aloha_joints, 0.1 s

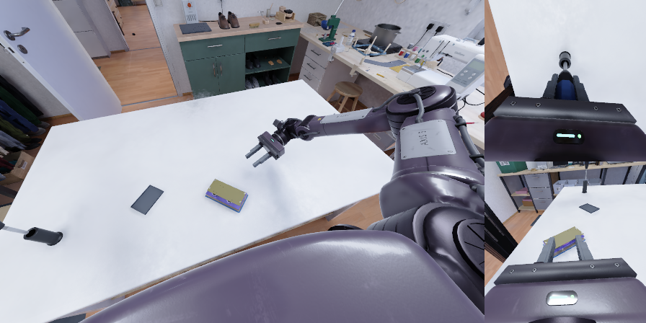R joints 92 54 -136 80 7 73 -123, 475 -185 145, -24 92 -31, 97 25 0, 40. L joints 122 65 -136 59 -82 20 -10, 469 596 205, 0 -1 -100, 100 0 0, 28. Torso joints 714. Base. Camera 126 -22 656, 56 -19 -81, -33 -95 0
[2.128, 1.137, -2.373, 1.028, -1.439, 0.343, -0.172, 0.26, 1.606, 0.935, -2.370, 1.388, 0.131, 1.274, -2.145, 0.36, 0.714, 0.000, 0.000, 0.000]

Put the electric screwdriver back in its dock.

[2.121, 1.143, -2.369, 1.041, -1.430, 0.337, -0.161, 0.00, 1.606, 0.935, -2.370, 1.388, 0.131, 1.275, -2.145, 0.36, 0.714, 0.000, 0.000, 0.000]
